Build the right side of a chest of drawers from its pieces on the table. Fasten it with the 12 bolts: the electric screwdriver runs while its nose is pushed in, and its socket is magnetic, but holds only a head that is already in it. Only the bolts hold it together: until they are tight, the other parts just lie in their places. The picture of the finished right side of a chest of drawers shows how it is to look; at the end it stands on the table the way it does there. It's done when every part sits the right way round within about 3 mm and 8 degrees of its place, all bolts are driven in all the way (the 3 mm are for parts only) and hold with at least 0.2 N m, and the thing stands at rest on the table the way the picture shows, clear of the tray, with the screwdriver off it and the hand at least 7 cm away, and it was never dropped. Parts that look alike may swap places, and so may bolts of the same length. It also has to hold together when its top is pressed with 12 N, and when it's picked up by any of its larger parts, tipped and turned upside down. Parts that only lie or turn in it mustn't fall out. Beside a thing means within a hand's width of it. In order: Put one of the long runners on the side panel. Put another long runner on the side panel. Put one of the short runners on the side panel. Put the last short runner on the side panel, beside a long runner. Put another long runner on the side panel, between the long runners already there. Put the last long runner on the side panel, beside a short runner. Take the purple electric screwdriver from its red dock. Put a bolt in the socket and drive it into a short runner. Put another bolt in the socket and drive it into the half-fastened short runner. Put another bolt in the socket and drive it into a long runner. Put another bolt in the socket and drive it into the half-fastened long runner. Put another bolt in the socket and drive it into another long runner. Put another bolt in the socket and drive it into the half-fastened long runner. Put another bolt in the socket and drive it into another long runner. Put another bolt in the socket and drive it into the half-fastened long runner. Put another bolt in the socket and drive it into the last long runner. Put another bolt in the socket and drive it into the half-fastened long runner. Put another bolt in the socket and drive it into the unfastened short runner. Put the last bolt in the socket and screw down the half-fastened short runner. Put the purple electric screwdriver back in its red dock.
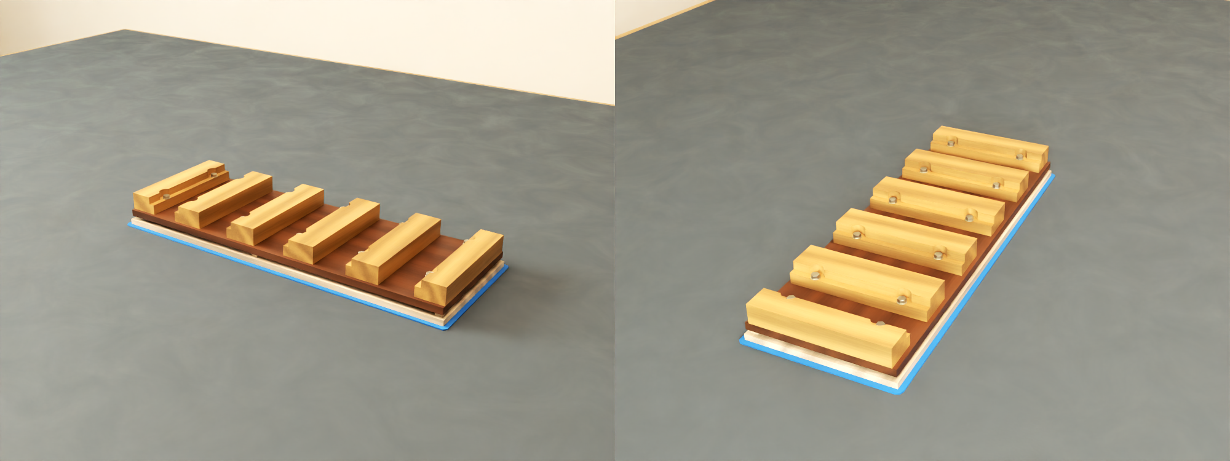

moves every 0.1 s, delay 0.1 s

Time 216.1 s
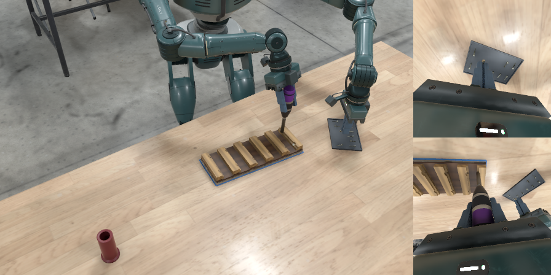C545 R564706494527592470575500566036e474662514 L612729493500600498498502600002e622655564

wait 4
R500503500
R500501500
R500498500
R500497500 L499500500500500501500
R500496500 L493500500499500504500
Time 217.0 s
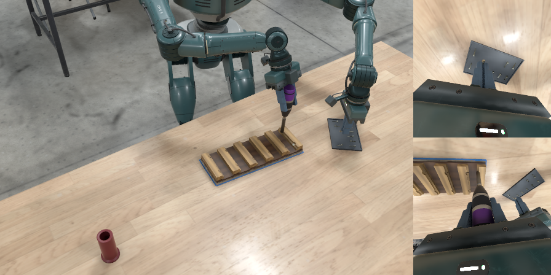C545 R564705494526592470575500566036e474661514 L612729493500600498498502600002e622655564

R500494500 L484499500499499508500
R500491500 L471498501498499514500
R500488500 L459496502497498520500
R500485500 L449495503497498526500
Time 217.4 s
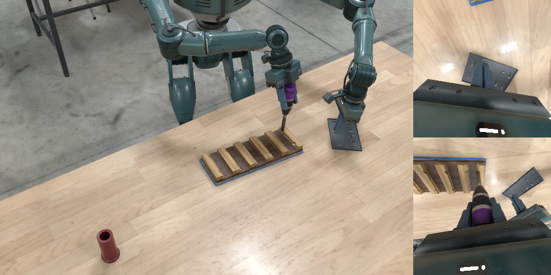C545 R564703493526592471575500566036e474660514 L604728493485599496497504600002e623656565

R500480500 L443494504497498530500
R496474500500501500500 L439492502497498531500
R490471500500503500500 L439490501497497532500
R480470499500505500500e486490495 L438489500497498532500e497522505
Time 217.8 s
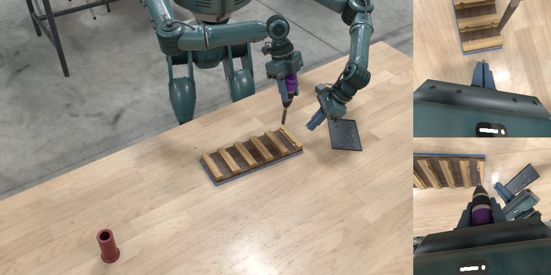C545 R563694493526592470576500565036e474656513 L580725494447584491491505599002e624663569

R470471498500506500500 L439488501497498532500
R461472498500508500500 L439487502497498532500
R457473498500510501500 L440487503497499532500
R457477499500510501500 L443488503498499531500
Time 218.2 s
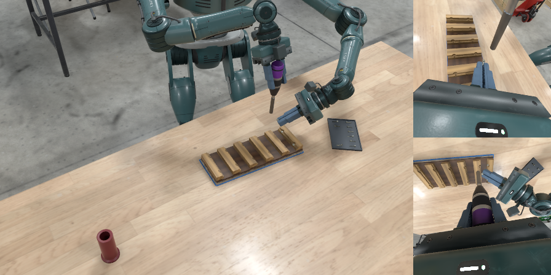C545 R550682493523592468582500557036e466652511 L554721494415551486486504599002e622673571

R459482499500509500500 L447489502498499529500
R467489498500507500500 L456491502498499524500
R476495499500505500500 L467493503499499518500
R487500500 L482496502500500511500
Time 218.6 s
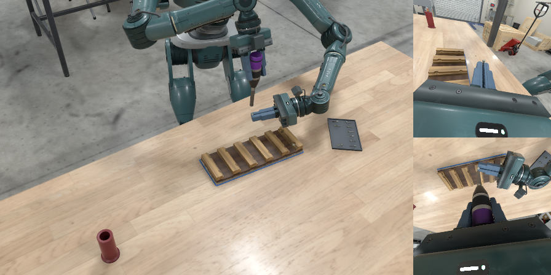C545 R535676492519592465588500548036e453649509 L534716495402516484484501599002e613688571

R495503500 L492498501500500506500
R499502499 L497499500
hold
hold
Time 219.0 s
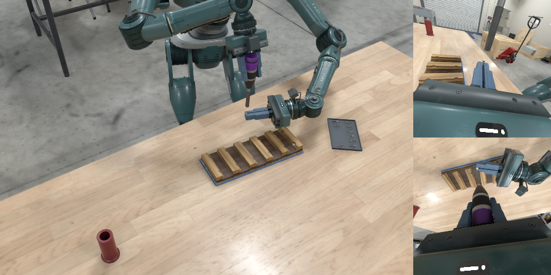C545 R532677492519592465588500547036e450649509 L530716495402508484484500599002e610693572

hold
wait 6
R499503500
R498511500
R498515500
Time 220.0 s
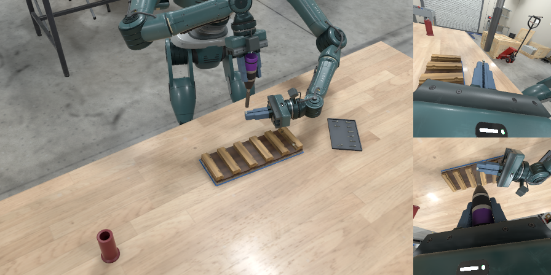C545 R532678492519592465589500547036e450649509 L530716495402508484484500599002e610693571

R499512501
R500507501 L500499501
R500504500
R500504500
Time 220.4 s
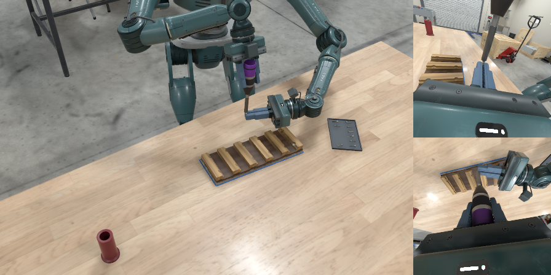C545 R532682492519592465588500547036e449652509 L530716496402508484484500599002e610693572

R500505500
R500505500
R500506500e501507501
R499506500
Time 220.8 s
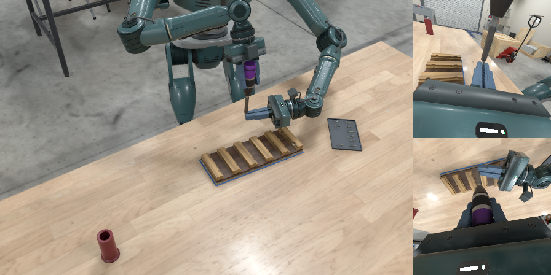C545 R532683492519592465588500547036e448653509 L530716496402509484484500599003e610693572

R499506500 L499497500499500501509
R500505500 L499498500499500501509
hold
hold
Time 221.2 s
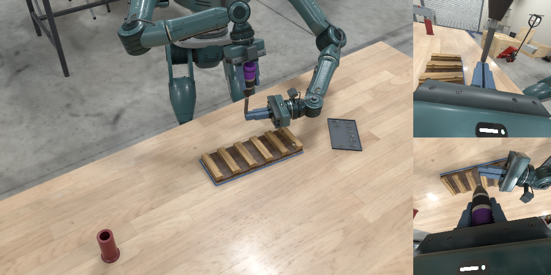C545 R532684492519592465588500547036e448654509 L530716496402509484484501599002e609692572

hold
hold
R500501500
R500499500
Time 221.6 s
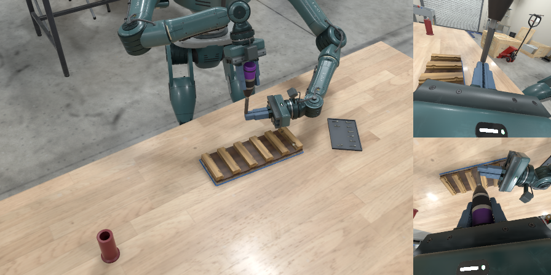C545 R532684492519592465588500547036e448654509 L530716496402509484484501599002e609692571

R500499500
R500500501
hold
hold
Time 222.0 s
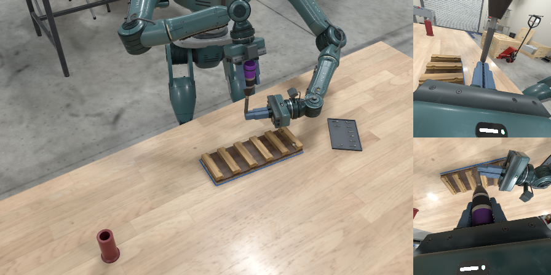C545 R532683492519592465589500546036e449653509 L530716496402508484484501599002e609692572

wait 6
R500500501
R500499502
R500501502
R500504501
R499506501
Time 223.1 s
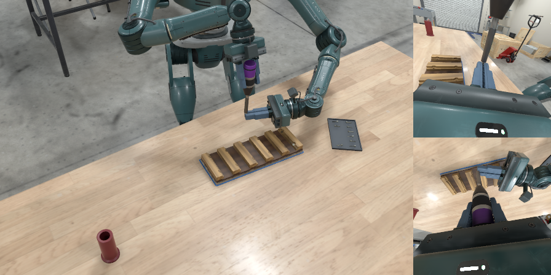C545 R532683492519592465589500547036e449653509 L530715496402508484484501599002e609692572

R499506501
R499505500 L500498500500500501500
R499504499
hold
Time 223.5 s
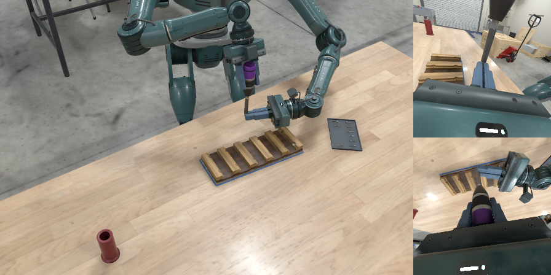C545 R532684492519591464588500547036e448654509 L530716496402509484484501599002e609692572

R500503500
R500502500500501501500
hold
R499500500
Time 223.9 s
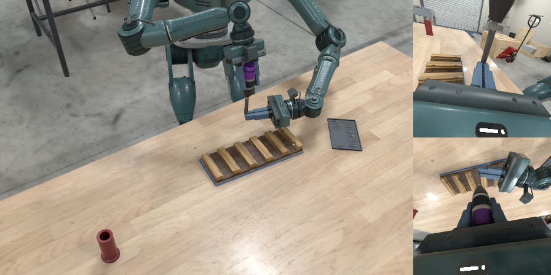C545 R532684492519592465589500547036e449654509 L530716496402508484484501599003e609692572

R499499500
R499498500
hold
R500499500
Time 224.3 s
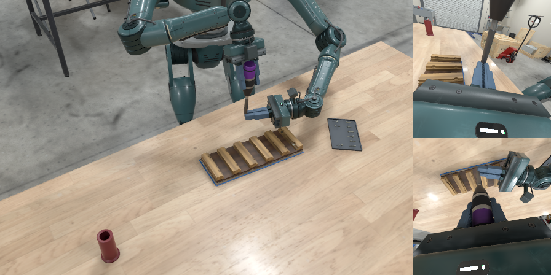C545 R532684492518592465589500546036e449654509 L530716496402508484484501599003e609692572

hold
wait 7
L500500500500500500514
L500500500500500500509
hold
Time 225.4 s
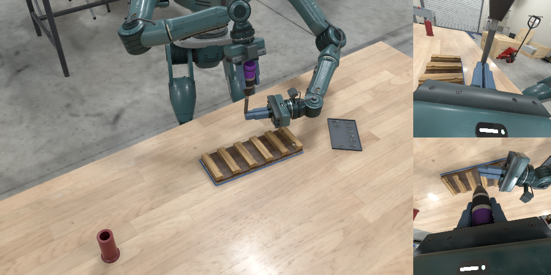C545 R532684492518592465589500546036e449654509 L530716496402508484484501599007e609692572

hold
R500497500 L502500501
R500494500 L505500501
R503492501500499499500 L512500501500500498500
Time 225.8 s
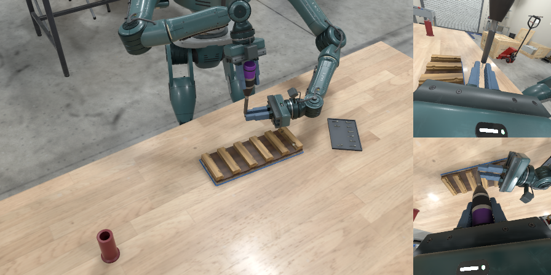C545 R532684492518592465589500546036e449653509 L530715496402508484484501599011e609692572

R508493501499498499500 L521500503500500494505
R516497500498496499500 L531502505500500489500
R526505499498493499500 L541505508500501482500
R534514499497491498500 L549507509499502475497
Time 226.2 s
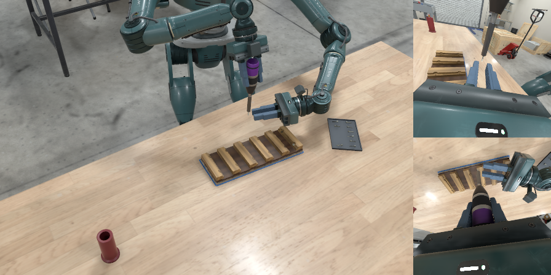C545 R535681492520591464587500549036e451652509 L538716497403516484484502599016e614688574

R539523499497490497500 L554509509499502470500
R538527500496491497500 L556511509500502468500
R531526500497493498500 L558511510500503466496
R521521500498495499500 L560510511501504466509e516465505
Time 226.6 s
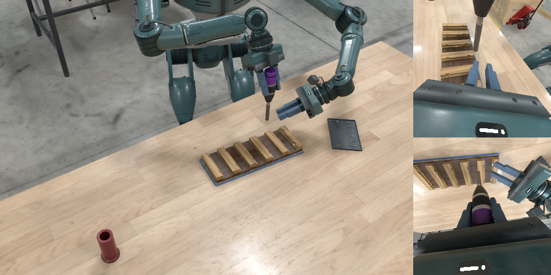C545 R550690492527589464580500560036e461656510 L560719501416553486489509599016e626674578

R510517500499497499500 L561509511501505466500
R503512501 L562508511502505467500
R500505500 L562507511502505466500
R500501500 L559507511503505468500
